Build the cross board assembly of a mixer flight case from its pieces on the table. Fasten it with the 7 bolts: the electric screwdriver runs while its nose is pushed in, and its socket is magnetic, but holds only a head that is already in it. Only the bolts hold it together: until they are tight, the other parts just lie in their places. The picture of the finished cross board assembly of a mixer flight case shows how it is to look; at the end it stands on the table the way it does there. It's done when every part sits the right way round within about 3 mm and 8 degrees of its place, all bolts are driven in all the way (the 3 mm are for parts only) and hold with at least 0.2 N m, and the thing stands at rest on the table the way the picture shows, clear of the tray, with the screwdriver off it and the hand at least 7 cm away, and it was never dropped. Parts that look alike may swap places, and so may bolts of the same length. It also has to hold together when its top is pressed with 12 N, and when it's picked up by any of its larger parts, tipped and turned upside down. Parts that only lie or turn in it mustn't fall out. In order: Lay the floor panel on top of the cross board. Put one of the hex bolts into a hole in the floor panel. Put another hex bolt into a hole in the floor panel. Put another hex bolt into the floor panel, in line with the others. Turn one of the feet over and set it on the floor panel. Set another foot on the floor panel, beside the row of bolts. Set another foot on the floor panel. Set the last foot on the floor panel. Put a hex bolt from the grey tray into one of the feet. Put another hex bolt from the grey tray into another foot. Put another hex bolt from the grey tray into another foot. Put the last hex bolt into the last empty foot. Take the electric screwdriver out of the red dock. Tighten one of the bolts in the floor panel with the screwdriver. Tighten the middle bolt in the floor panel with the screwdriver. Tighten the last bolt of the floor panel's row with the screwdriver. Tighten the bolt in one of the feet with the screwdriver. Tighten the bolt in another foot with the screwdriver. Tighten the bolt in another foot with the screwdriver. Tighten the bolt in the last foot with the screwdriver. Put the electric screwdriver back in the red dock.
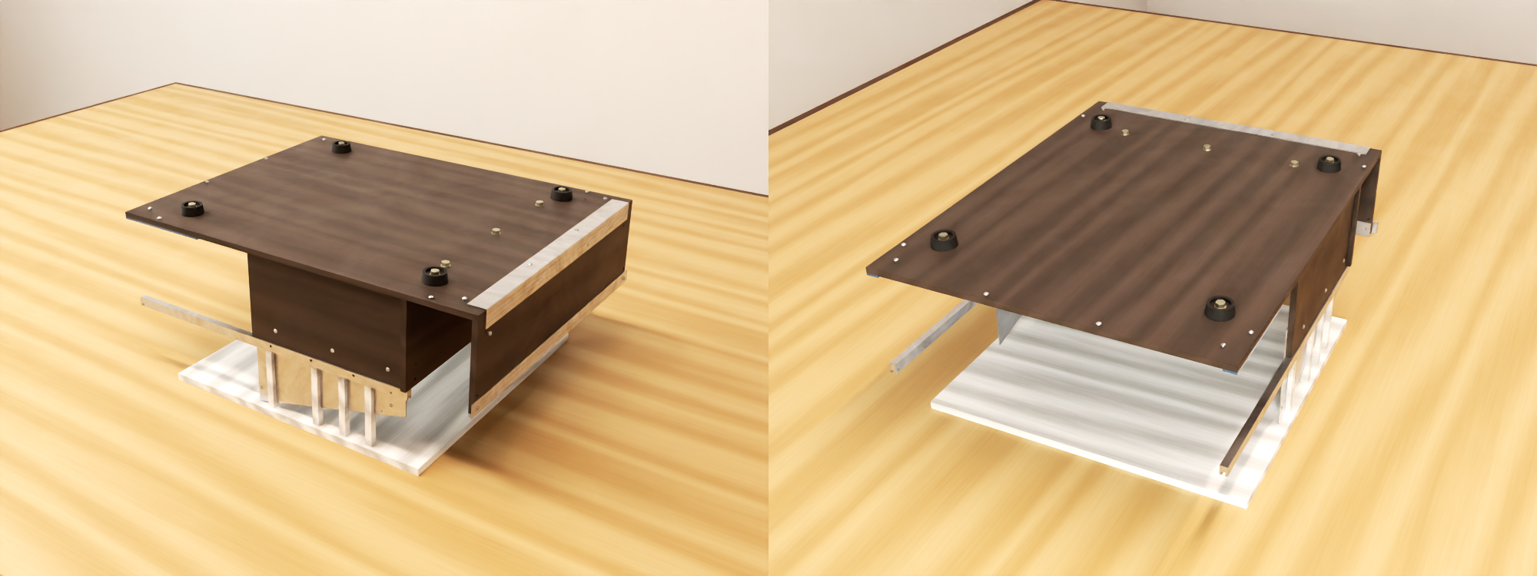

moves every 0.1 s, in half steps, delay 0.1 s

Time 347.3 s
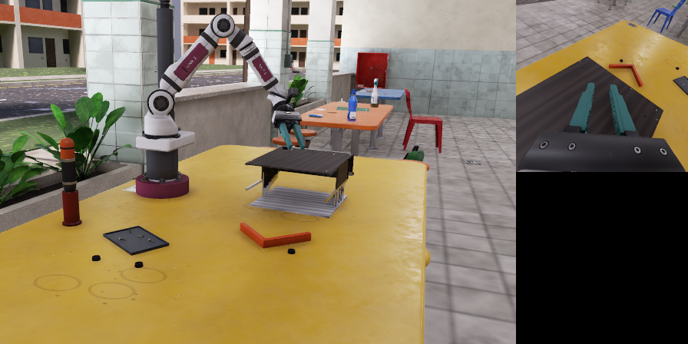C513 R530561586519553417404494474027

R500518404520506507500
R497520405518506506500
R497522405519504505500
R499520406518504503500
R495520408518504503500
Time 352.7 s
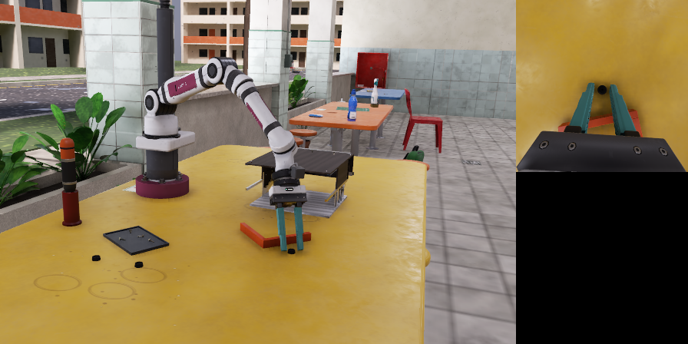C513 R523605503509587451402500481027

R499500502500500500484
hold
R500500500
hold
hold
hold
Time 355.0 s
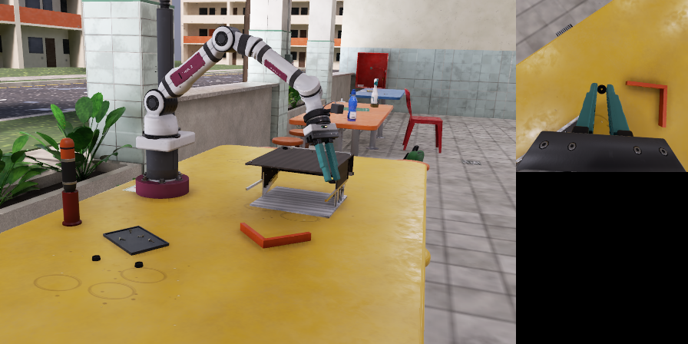C513 R551572544524587456413499452016

R542470590500482500500
R538474589500482500500
R531478591502480501500
R526482595503480500500
R520482596503482500500
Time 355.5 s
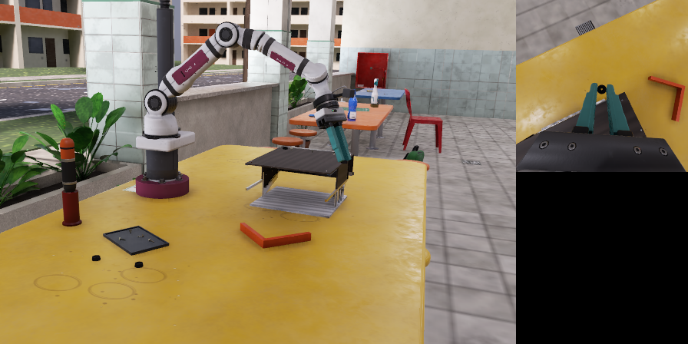C513 R561564567531587461422499437016

R516480598502482501500
R515480599502480501500
R513482598502480501500
R513484598502480501500
R512488600501480498500
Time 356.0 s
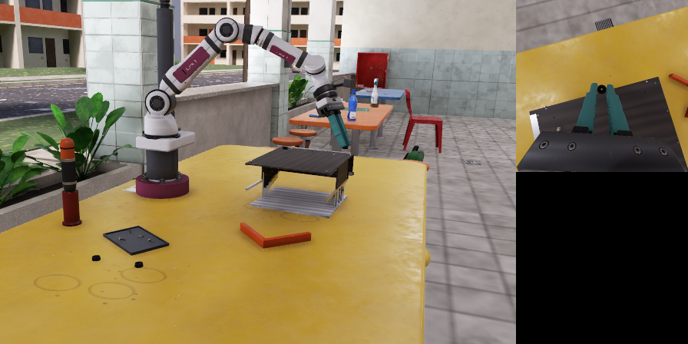C513 R566559593537587467434499425016

R512500597501482498500
R513514592501482498500
R510532573503486500500
R509546547503490500500
R506544525
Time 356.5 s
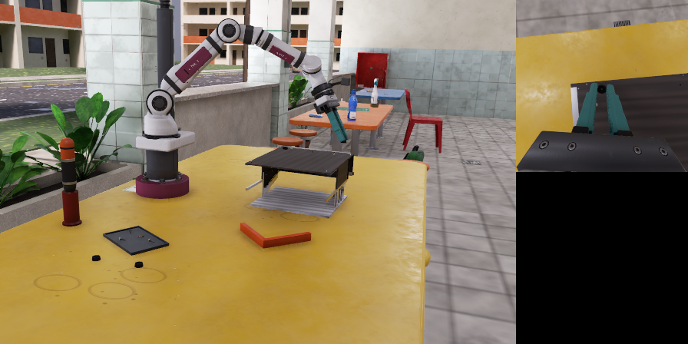C513 R569562619542587474447500415016

R503534510
R500520503
R500508500
hold
hold
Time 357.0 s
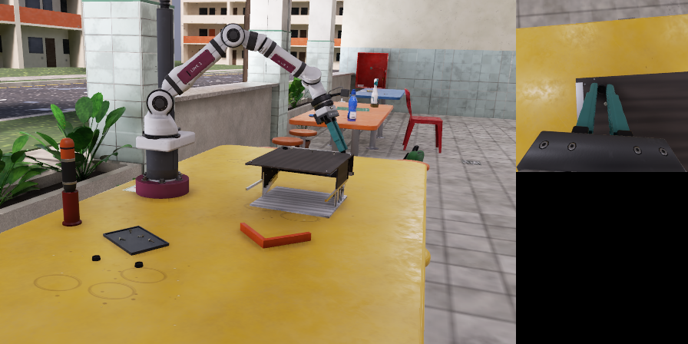C513 R570568621542587475448500414016

hold
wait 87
R500502500498500499500
R498508503498500496500
R496510505499500494500
R498508503
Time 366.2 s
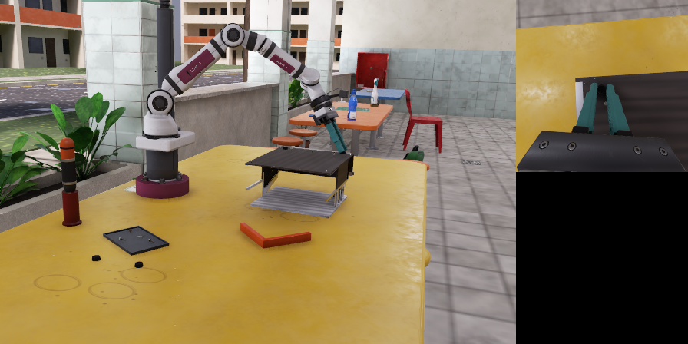C513 R569569621544586474448500414016

R500506500
R500504500
R500502500
hold
hold
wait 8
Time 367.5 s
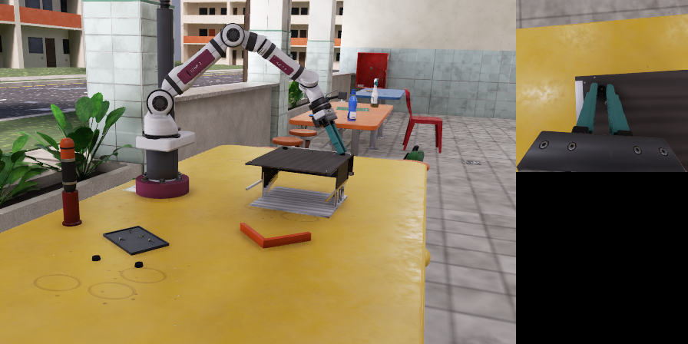C513 R569570621545586474448501414016

hold
hold
hold
hold
hold
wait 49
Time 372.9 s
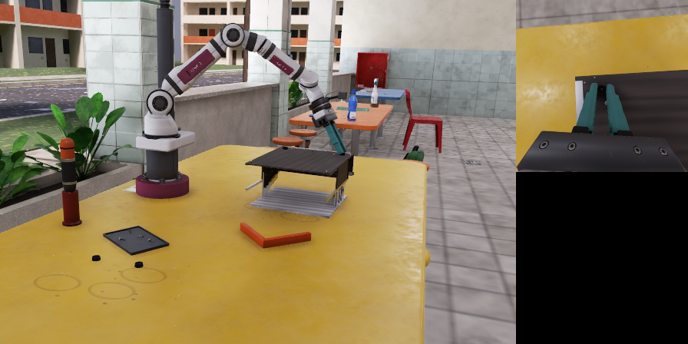C513 R569570621545586474448501414016

hold
hold
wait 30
R500500500500500500515
R500500500500500500508
hold
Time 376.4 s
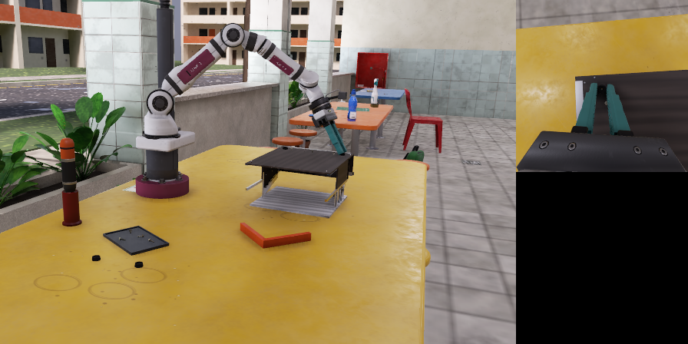C513 R569570621545586474448501414024

hold
hold
R500492500
R500478500
R491464486502504501500
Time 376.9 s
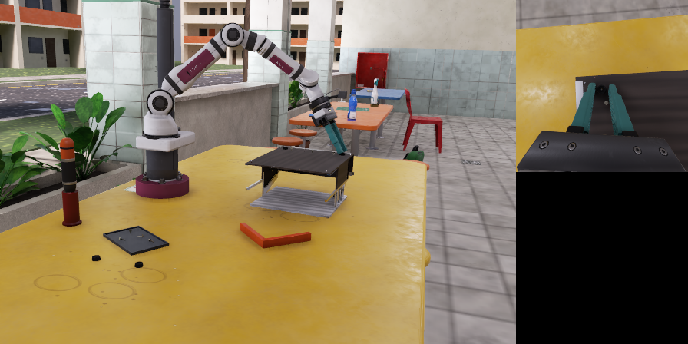C513 R569569621545586474448501414024

R478458463504508505500
R460466440505514506500
R447482427507518508503
R439498421506520509500
R436510419506522509500
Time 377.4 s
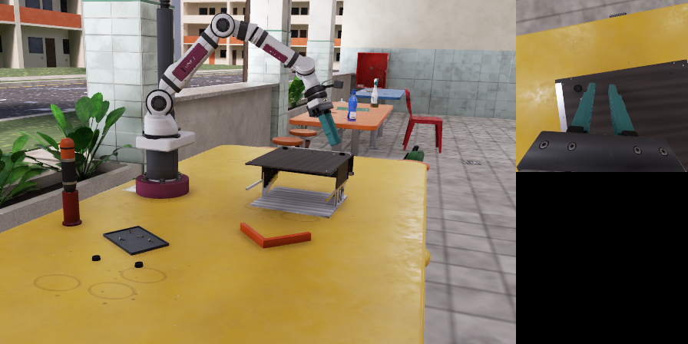C513 R560561608538589474440503420024

R435516420506522509500
R435518423504522508500
R435518423504522508500
R437516422505522506500
R436512419505522506500
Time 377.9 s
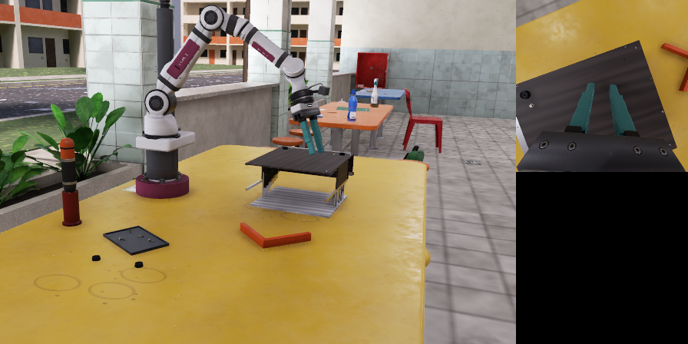C513 R543565587528592473425503434027

R436506416502522507500
R432504418502524507500
R431504420502524507500
R429504421501522506500
R432508421501522506500
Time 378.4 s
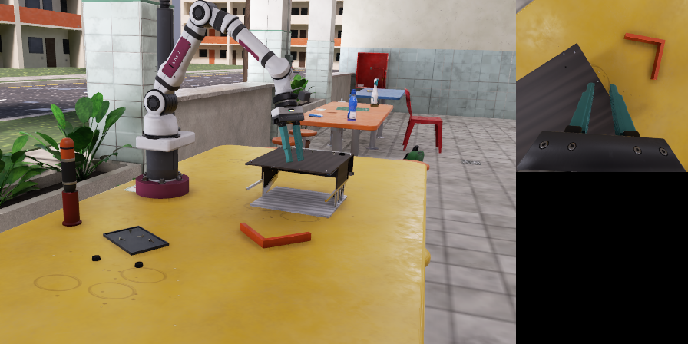C513 R525567566518594472413502450027

R431510420502522504500
R430510417502522504500
R431512420502522504500
R431516425501522506500
R430516427501522506500
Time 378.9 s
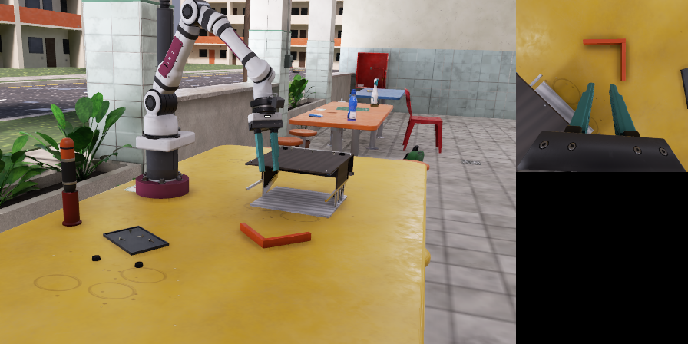C513 R507570545510596473405501468027

R427514424502522504500
R428514423500522503500
R430516424500522503500
R430516424500520503500
R428514426500520503500
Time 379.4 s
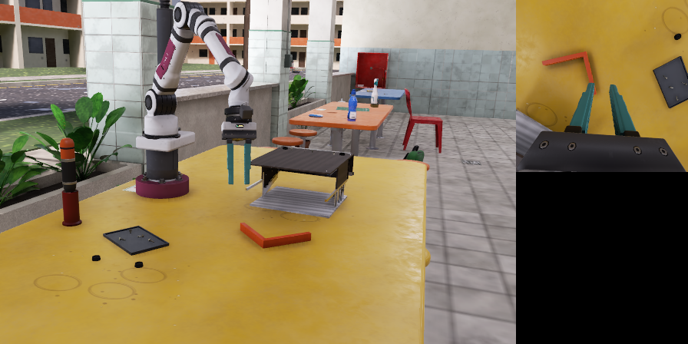C513 R487574523502597474401499488027

R427514427500522503500
R428514430499522502500
R426516429499520502500
R426516426499520502500
R424518428499520502500
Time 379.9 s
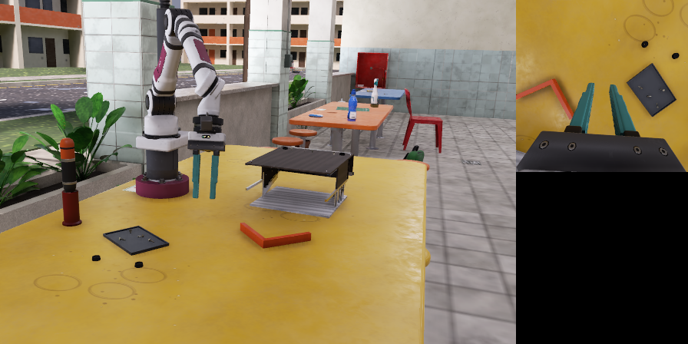C513 R469577506497597476400499505027

R424520432497520500500
R426526436497520500500
R427534437497520500500
R430544440497520500500
R436556439497518500500
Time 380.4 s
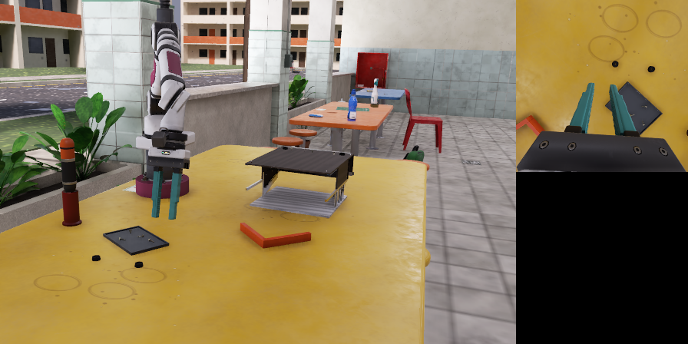C513 R450584489494597477403499523027

R450564450497514500500
R468568466497508500500
R483560482497504500500
R492544494
R498526499
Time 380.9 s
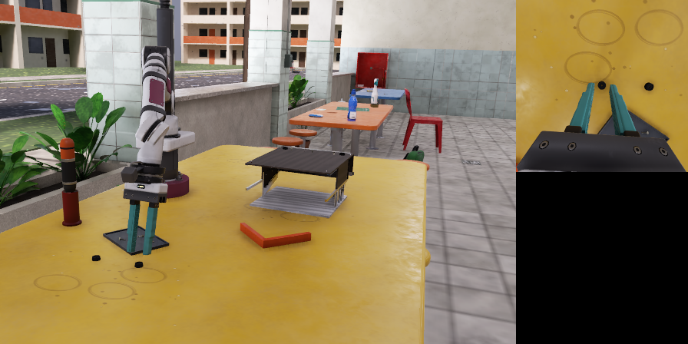C513 R441600480492597477405500532027

R500510500497500500500
hold
hold
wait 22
R500502500
R500508500
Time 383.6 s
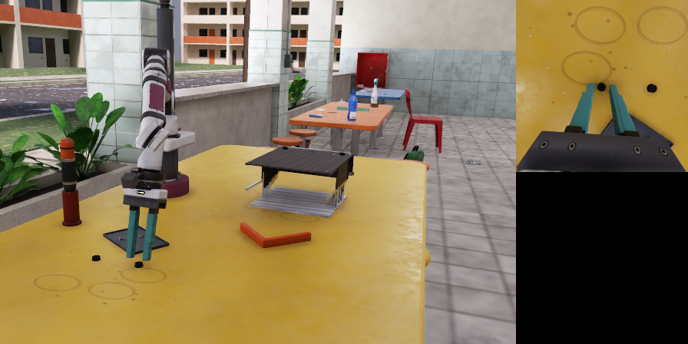C513 R440602480492597476405500532027

R500514500
R500516500
R500512500
hold
hold
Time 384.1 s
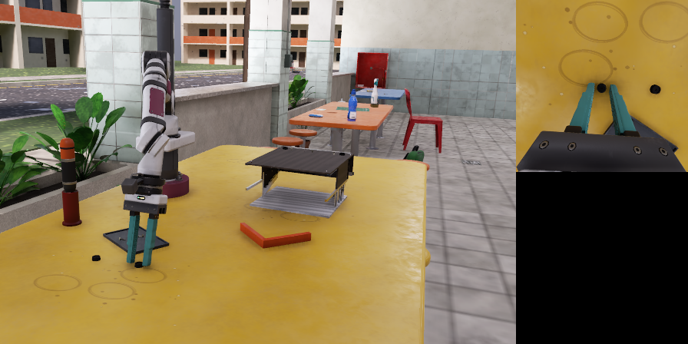C513 R440605480492597476405500532027

R500500500500500500484
hold
hold
hold
hold
hold
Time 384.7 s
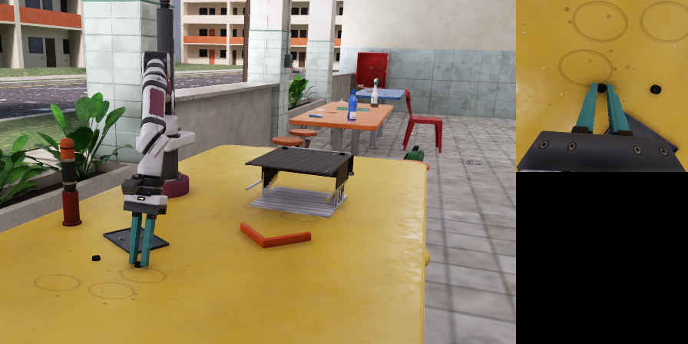C513 R440605480492597476405500532016

R500498500500500500493
R500488500
R502472501
R512456507
R525446517503498502500
R541438529
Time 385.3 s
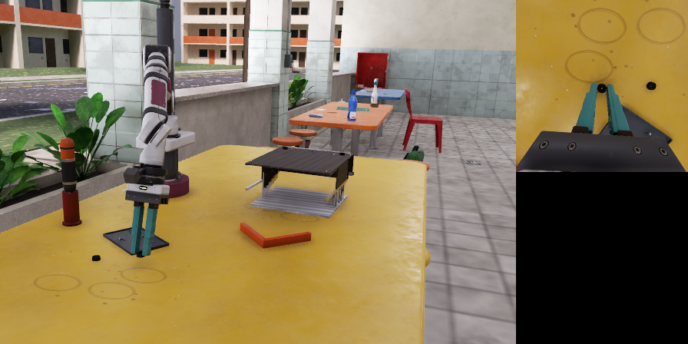C513 R442598481492597475405500532016

R556438542504498501500
R567444551506496502500
R573450553506496502500
R576456555506496502500
R576462558506496502500
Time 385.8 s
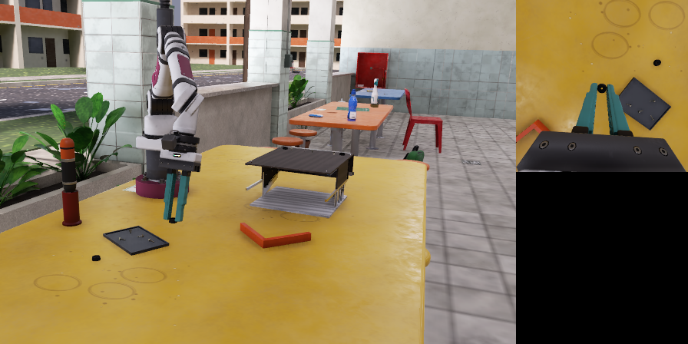C513 R459583492490597478404497529016

R579466558504496501500
R582470557504496501500
R579472558504494501500
R575474560
R574474561503496500500
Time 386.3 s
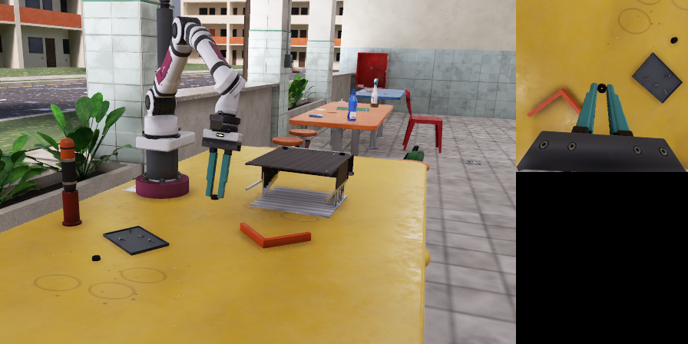C513 R480575508489597480403495524016

R577474564503494500500
R579474565503494500500
R576478565503496500500
R573478566502496501500
R572474567500496500500
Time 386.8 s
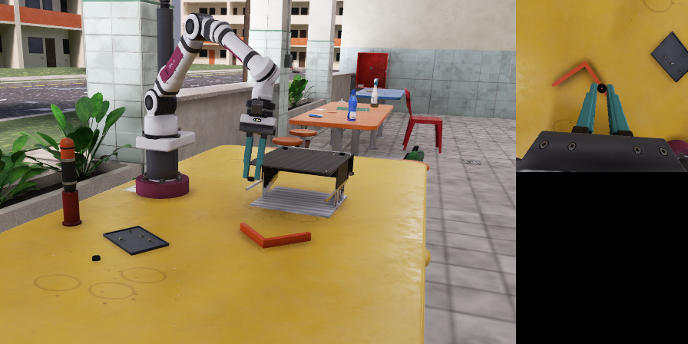C513 R500568525490598480402494520016

R573474566501496498500
R574476564501494498500
R574478564500494497500
R573480566500494497500
R574480568500494497500
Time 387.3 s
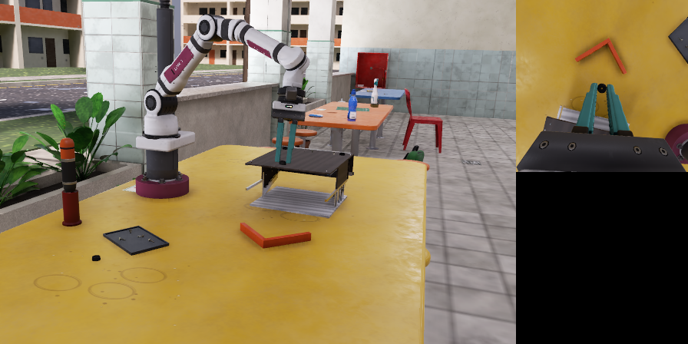C513 R519561542491597479401495516016

R574478571498496496500
R574484571498496496500
R572492567498494496500
R569506565496494495500
R566518562496494495500
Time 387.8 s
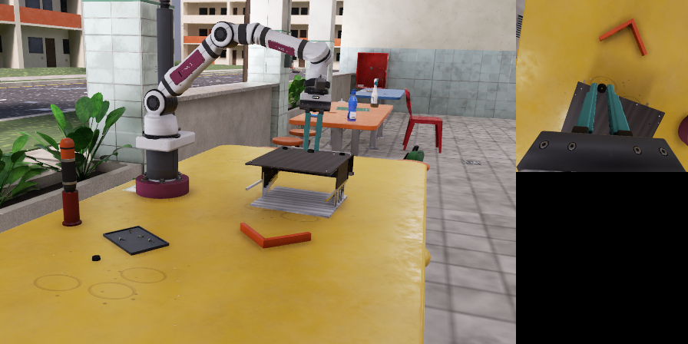C513 R540558562495597476401497511016

R551530546
R533540525500496497500
R517542511
R506536505500500497500
R502522501
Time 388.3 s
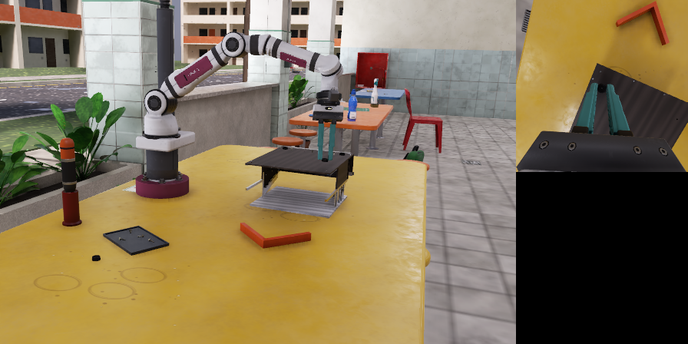C513 R548566569497597474400499508016

hold
R500500500
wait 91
R500506503
R500512507
R500512507
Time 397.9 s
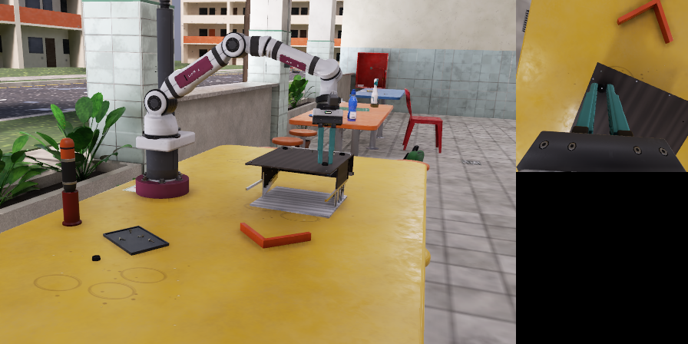C513 R548568569498597474400500509016

R500508503
R500506500
hold
R500502500
hold
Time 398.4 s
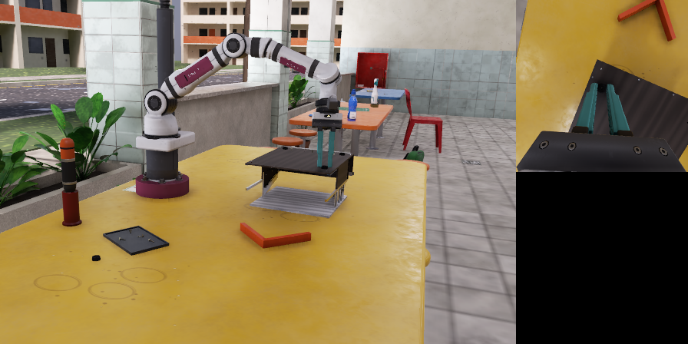C513 R548571570498597474400500509016

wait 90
R500500500500500500515
R500500500500500500508
hold
hold
hold
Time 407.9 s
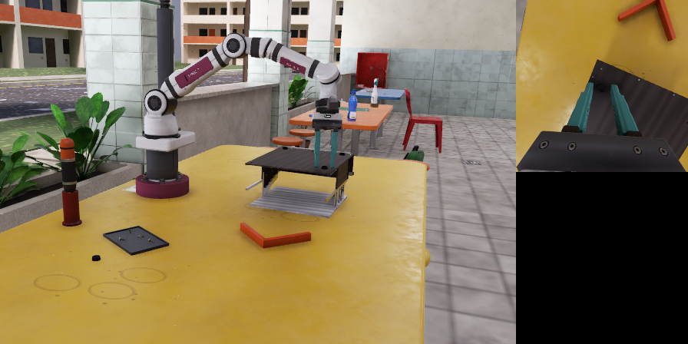C513 R548571570498597474400500508031

hold
hold
hold
R500494500
R500480500
R493466492
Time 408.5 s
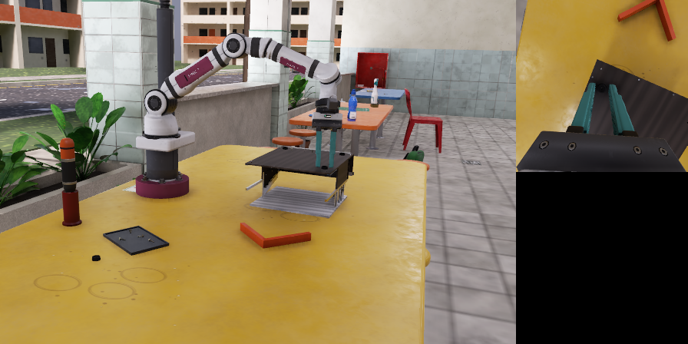C513 R548570570498597474400500508024

R474454478502502501500
R451456462505504504503
R434468448504508505500
R423486439504510505500
R419498438504508505500
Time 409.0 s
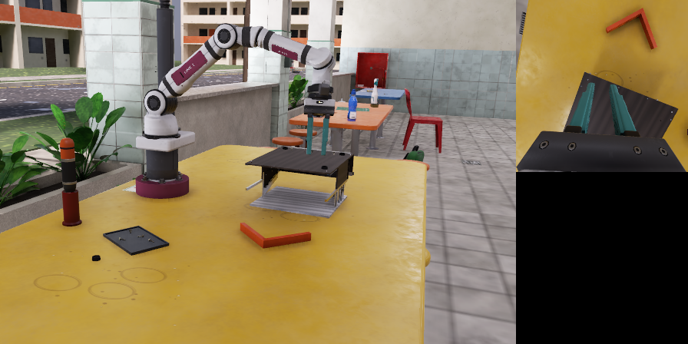C513 R539560563496597476401498511027

R415506440504508505500
R415508443502510504500
R416510446502510504500
R417514444502508504500
R416516441502508504500
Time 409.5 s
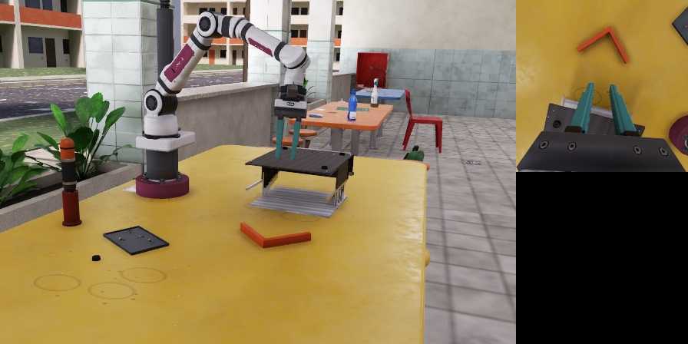C513 R517561547492598480402496519027

R415514443500508503500
R413514446500508503500
R412514443500508503500
R412516443500508503500
R414520445499508502500
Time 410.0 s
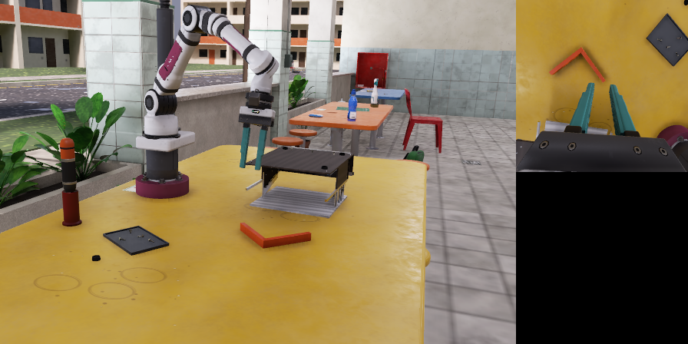C513 R494565532489598482404494526027

R416522446499508502500
R416522446499508502500
R414522447499508502500
R413520446497508500500
R416518446497508500500
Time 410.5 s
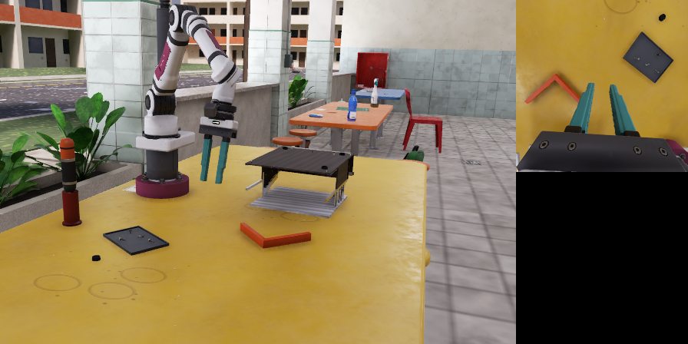C513 R472571518488598483406494533027

R413518446497508500500
R413520446497508500500
R413520446496508499500
R413524446496506499500
R413526449496506499500
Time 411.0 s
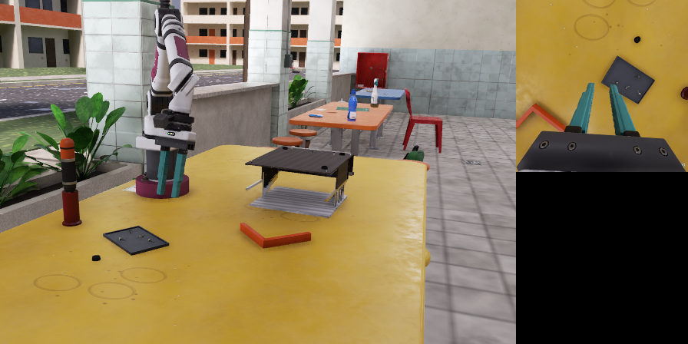C513 R449576504488598483408496539027

R414530452494508501500
R414536452494508501500
R418544455494508501500
R423554462493506500500
R435560470493506500500
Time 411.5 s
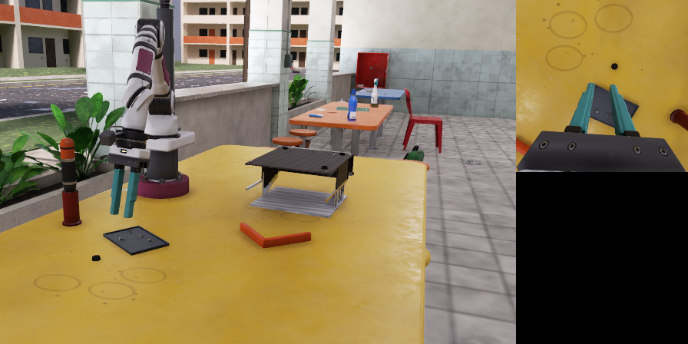C513 R425586490488597480411498546027

R456562479
R475558486
R488548496
R494532501
R497514500
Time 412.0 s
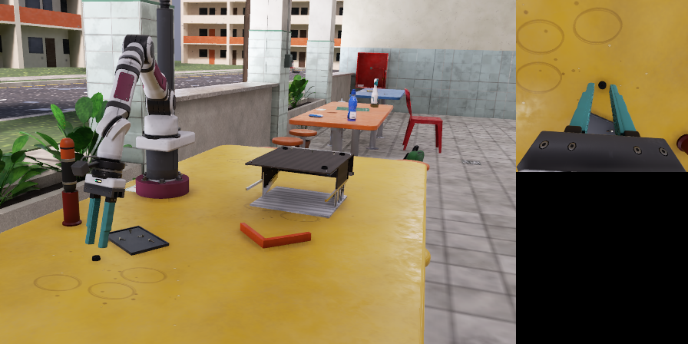C513 R416599486488597478412500548027

hold
hold
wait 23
R500502500
R501508498
R501516498
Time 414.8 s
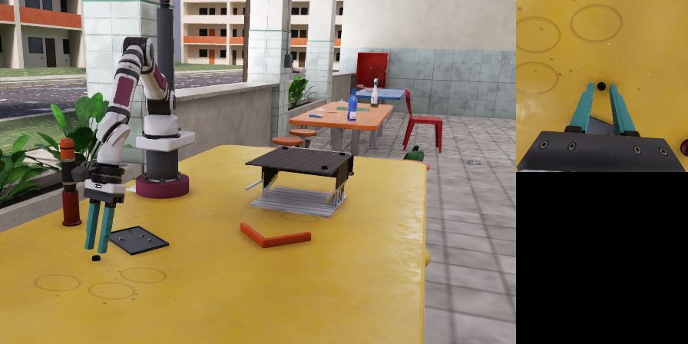C513 R416601486488597478412500548027

R501518498
R500514500
R500510500
hold
R500500500
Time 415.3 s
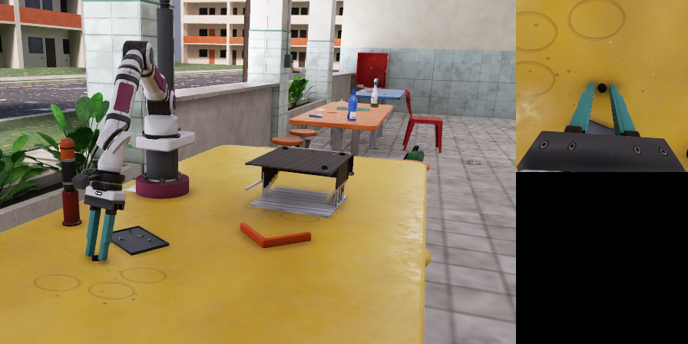C513 R416605486488597478412500548027

R500498500500500500484
hold
R500500500
hold
hold
R499488502500500500494
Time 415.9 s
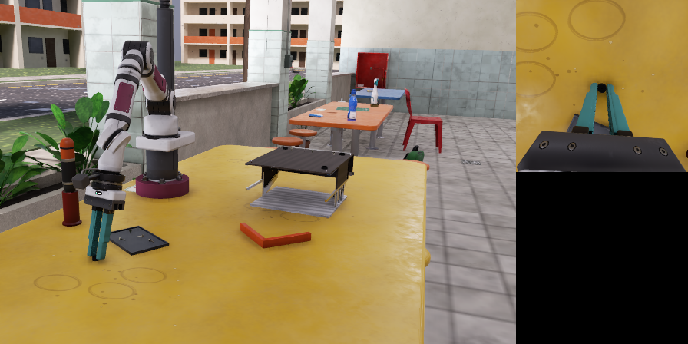C513 R416605486488597478412500548016

R499472502
R507456510
R519446522503500500500
R535440537504498501500
R550440550504496501500
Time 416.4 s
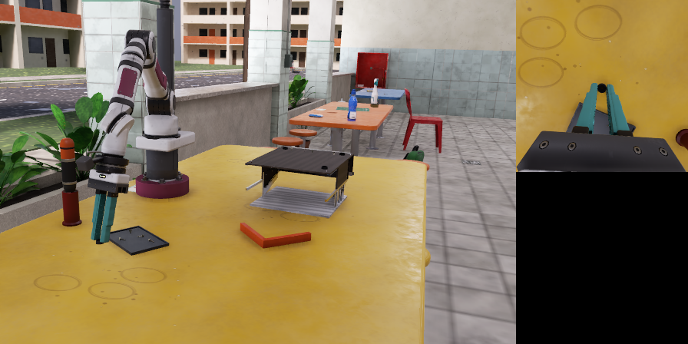C513 R419595489488597478412500548016

R560444560504496501500
R566452565506496502500
R569462568506494502500
R571468569504494501500
R570468573504494501500
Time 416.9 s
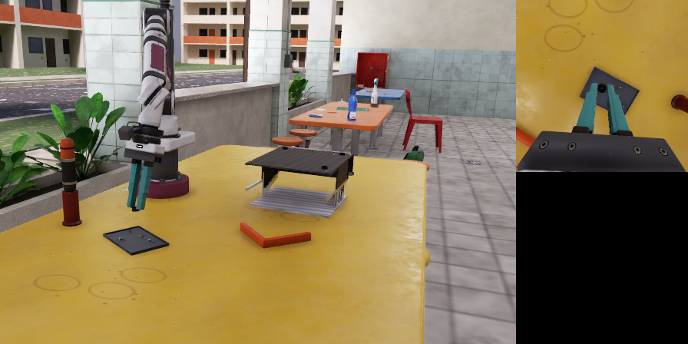C513 R435582506487597479410497543016

R570466576504494501500
R571468579506496499500
R571472579506496499500
R568474576504494501500
R564476574503494500500
